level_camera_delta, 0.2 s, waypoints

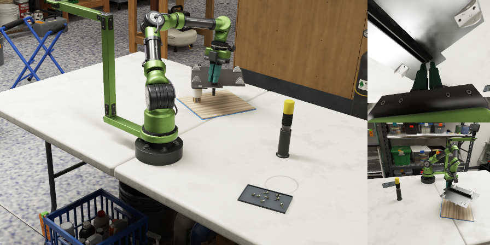R 140 704 1901, -13 97 -19, 84 1 -54, 10. Camera 1618, 1 43 90, 100 -3 0

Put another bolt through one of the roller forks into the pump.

R500500500
